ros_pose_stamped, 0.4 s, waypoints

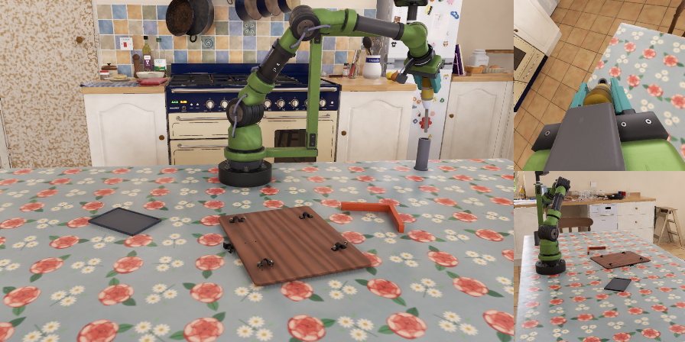R -4 574 290, -49 53 -69, 79 60 -10, 41. Camera 1259 -83 433, -95 9 -31, 9 100 1
pose: {position: {x: -0.0038, y: 0.5738, z: 0.2899}, orientation: {x: -0.425, y: -0.814, z: -0.133, w: 0.372}}
gripper: {position: 0.0414}

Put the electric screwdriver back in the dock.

pose: {position: {x: -0.0129, y: 0.5752, z: 0.2907}, orientation: {x: -0.412, y: -0.819, z: -0.133, w: 0.376}}
gripper: {position: 0.0312}
